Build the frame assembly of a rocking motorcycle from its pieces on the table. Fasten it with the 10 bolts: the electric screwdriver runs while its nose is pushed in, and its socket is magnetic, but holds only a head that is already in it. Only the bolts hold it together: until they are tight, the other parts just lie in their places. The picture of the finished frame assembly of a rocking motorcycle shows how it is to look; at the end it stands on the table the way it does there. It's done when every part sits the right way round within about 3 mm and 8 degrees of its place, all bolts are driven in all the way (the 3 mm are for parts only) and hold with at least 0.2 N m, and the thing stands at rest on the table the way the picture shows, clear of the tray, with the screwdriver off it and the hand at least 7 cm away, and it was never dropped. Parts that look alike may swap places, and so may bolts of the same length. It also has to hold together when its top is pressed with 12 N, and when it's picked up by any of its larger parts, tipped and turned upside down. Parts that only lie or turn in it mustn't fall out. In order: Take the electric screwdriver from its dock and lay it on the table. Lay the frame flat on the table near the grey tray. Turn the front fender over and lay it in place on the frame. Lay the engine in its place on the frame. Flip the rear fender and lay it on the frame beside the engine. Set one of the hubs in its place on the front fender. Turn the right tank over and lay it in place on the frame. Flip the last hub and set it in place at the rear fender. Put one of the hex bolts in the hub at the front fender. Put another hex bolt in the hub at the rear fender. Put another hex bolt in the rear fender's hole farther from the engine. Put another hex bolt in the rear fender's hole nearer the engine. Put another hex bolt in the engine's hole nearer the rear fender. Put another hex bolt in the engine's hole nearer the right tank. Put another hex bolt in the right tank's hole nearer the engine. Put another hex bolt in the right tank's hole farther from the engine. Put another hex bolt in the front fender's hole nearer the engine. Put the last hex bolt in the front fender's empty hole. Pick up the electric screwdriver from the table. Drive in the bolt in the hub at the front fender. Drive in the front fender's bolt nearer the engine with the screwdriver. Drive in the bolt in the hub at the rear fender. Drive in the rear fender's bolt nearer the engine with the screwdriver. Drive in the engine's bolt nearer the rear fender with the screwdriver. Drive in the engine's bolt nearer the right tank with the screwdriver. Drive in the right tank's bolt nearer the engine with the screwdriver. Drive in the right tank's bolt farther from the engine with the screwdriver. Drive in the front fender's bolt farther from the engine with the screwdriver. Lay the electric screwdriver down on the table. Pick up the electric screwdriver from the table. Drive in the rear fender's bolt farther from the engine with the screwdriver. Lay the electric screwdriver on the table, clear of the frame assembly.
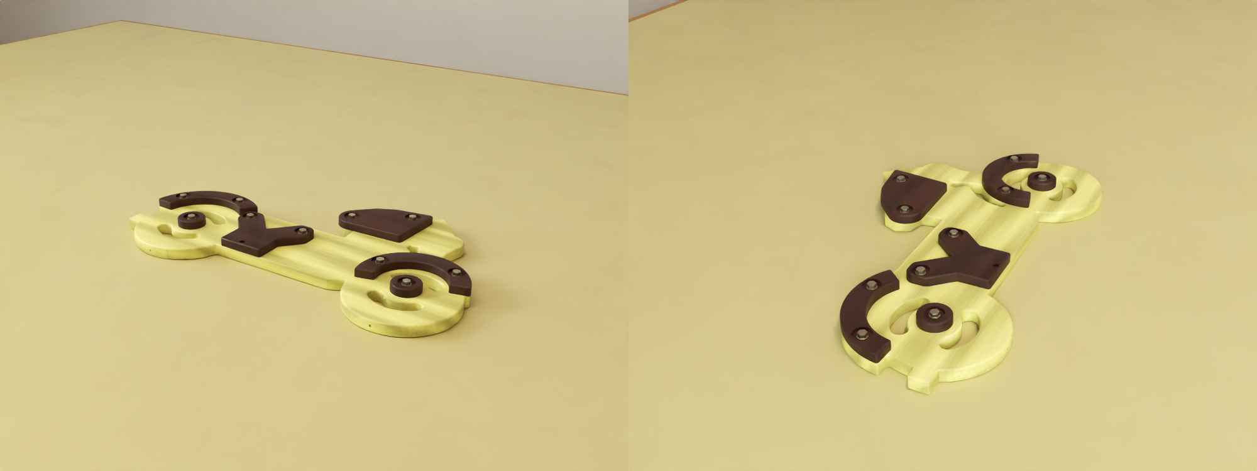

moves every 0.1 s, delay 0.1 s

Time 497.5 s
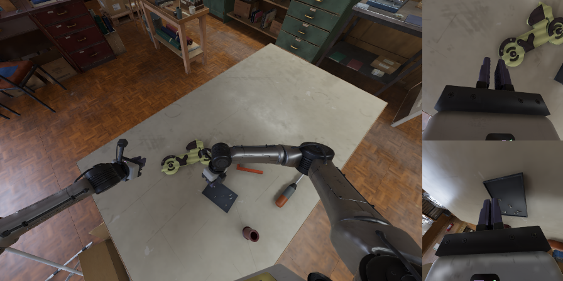C562 R501665285479589458578541548002e590620295 L421647301519578560595501468013e363586212 E484562

R489487523481527486500 L471479477507495497500
R489488524481526484500 L478483484506496497500
R488488524481525482500 L487490490
R488488523482523482500 L498495495502499499500
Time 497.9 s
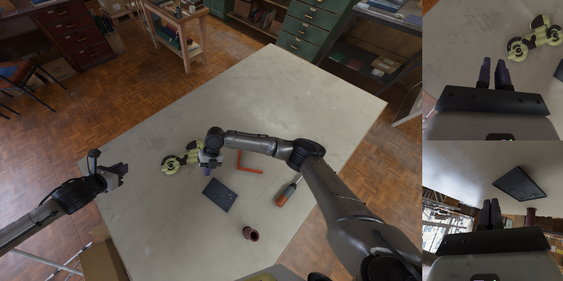C562 R496660293479580444595530508002e584619297 L412640294519572567596500474013e360583199 E484562

R490489520484520482500 L509498499
R493491515488515485500 L522501501
R496494509493510490500 L533501502e504508521
R499497505497505495500 L543500501
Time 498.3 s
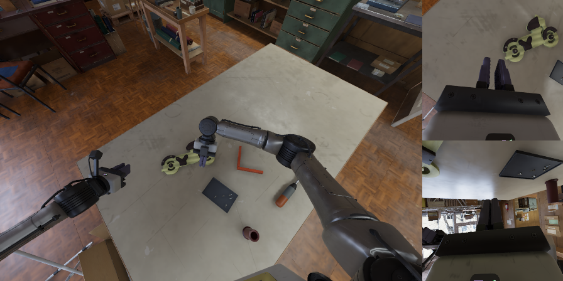C562 R492655300481572433597505478002e575617300 L418640293519571568597500474013e360584199 E484562

L548500500
L550501500
L549500501
L549499502e518520541
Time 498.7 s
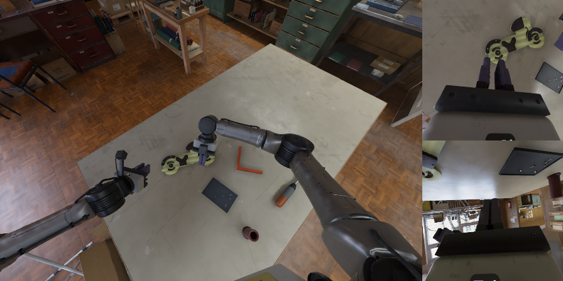C562 R492655300481571432597502475002e574617301 L438641294518571568597500474013e364591212 E484562

L550499502
L550499502
L551500503e531520543
L550500503
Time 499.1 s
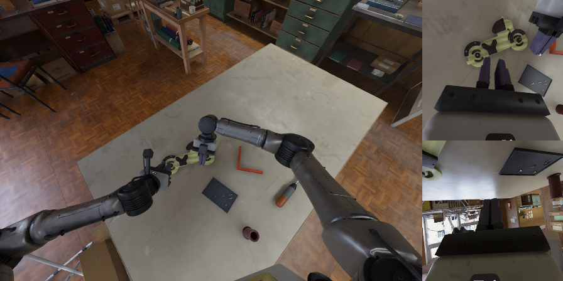C562 R492655300481571432597502475002e574617301 L459640295518571568597500474013e374600229 E484562

L549500502
L547501500
L545501501e539515532
L536505505
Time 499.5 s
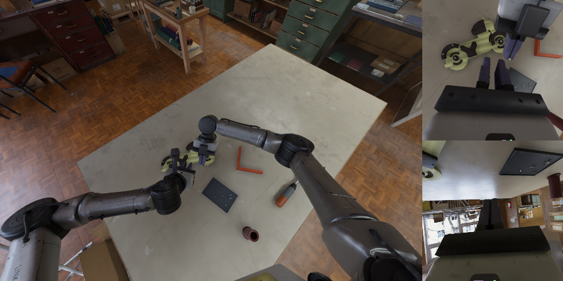C562 R492655300481571432597502475002e574617301 L480640295518571568597500474013e389609245 E484562

L526509510
L514511510
L506510509
L501507506
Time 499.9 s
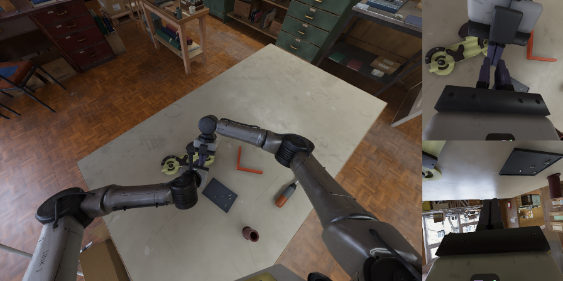C562 R492655300481571432597502475002e574617301 L490644299518571568597500474013e401614253 E484562

hold
hold
R500500500499500500500 L500500500
hold
hold
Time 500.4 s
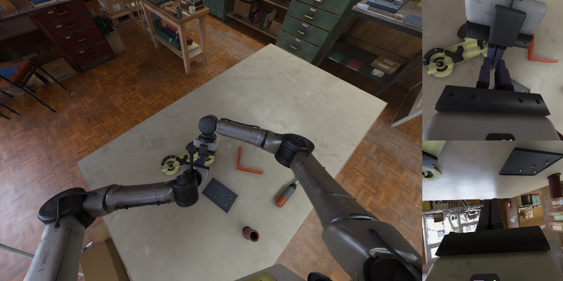C562 R492655300481571432597502475002e574617301 L490645300518571568597500474013e401614253 E484562

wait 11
L500501501
L501502503499500500500
L501504504
L502504504499500501500
